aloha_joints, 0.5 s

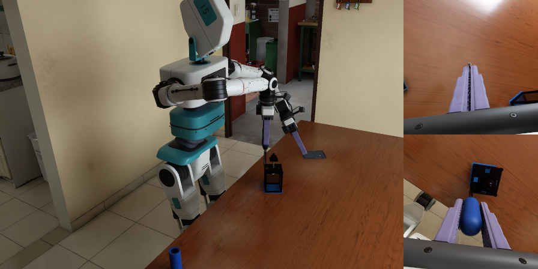R joints 106 15 -102 98 -75 81 51, 411 -15 989, -1 0 -100, 48 -88 0, 32. L joints 41 68 -71 116 35 -30 -92, 506 216 848, 63 -39 -67, 13 -80 59, 2. Torso joints 385. Base. Camera 1050 -1384 1700, -53 74 -41, 82 56 -5
[0.716, 1.185, -1.238, 2.027, 0.615, -0.526, -1.603, 0.01, 1.856, 0.262, -1.778, 1.705, -1.304, 1.413, 0.890, 0.25, 0.385, 0.000, 0.000, 0.000]

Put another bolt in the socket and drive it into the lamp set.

[0.653, 1.131, -1.290, 2.007, 0.299, -0.160, -1.863, 0.00, 1.858, 0.260, -1.777, 1.707, -1.308, 1.411, 0.893, 0.17, 0.385, 0.000, 0.000, 0.000]
